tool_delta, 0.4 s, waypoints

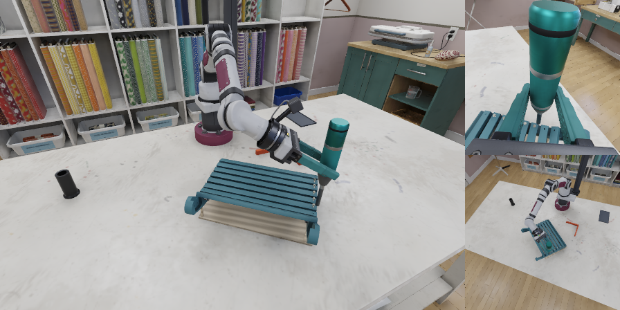R 220 335 446, 88 47 -10, -12 1 -99, 38. Camera 564, 0 56 83, 100 0 0

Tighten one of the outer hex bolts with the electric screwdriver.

R498494497499500501462
